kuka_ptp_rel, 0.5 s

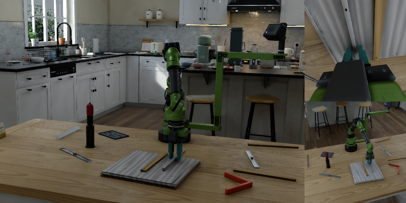R joints -6 30 11 109 -21 49 13, 387 108 801, -1 0 -100, -8 -100 0, 24. Camera 1947 514 1327, -93 -31 -18, -31 95 2

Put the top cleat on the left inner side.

PTP_REL {A1 -0.08, A2 0.74, A3 -0.14, A4 -0.06, A5 0.02, A6 -0.76, A7 0.25}
GRIP(0.0)
